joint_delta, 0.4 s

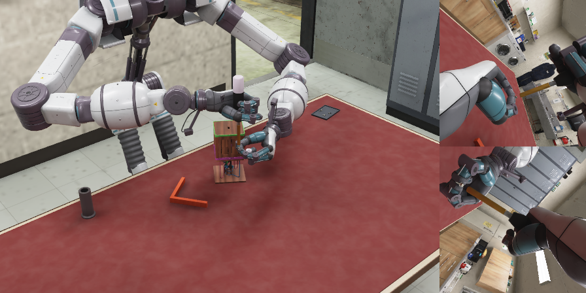R joints 81 57 -65 114 57 -6 -73, 795 -99 387, 97 24 -2, -24 97 -1, 0, tips 47 75 129, 29 48 83, 8 47 83. L joints 71 35 -70 94 140 -14 13, 717 -120 222, -25 -97 1, -96 25 16, 0, tips 24 -50 133, 28 -65 136, 9 -55 86. Torso joints 483. Base. Camera 1909 -1137 1180, -67 53 -51, 63 78 -2

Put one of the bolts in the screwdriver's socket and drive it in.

R497499499499499499501500t499504498i501506488m500507489 L499500501501500500499500t501496498i501503498m500500500 B500500500
